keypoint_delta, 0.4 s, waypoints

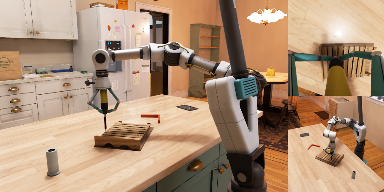R -197 320 1066, 2 100 4, 69 -4 72, 21, tips 0 -17 165, 15 8 165, -15 8 165. Base. Camera 446, 0 20 98, 100 1 0

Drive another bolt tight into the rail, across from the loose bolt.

R497508502510500510489501489t500522486i479489485m526483480 B500500500
